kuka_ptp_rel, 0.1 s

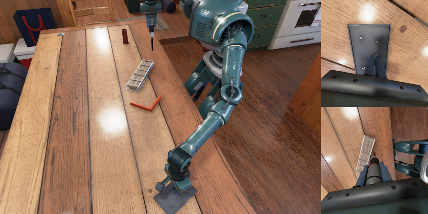R joints 126 58 -105 130 -66 90 160, 318 -205 307, -1 0 -100, -100 -1 1, 30. L joints 47 58 -44 35 -109 77 -17, 431 645 15, 0 0 -100, 23 -97 0, 7. Torso joints 389. Base. Camera 584 992 822, -18 -70 -69, -97 26 0

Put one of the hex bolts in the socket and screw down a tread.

R: GRIP(0.0)
L: GRIP(4.2)
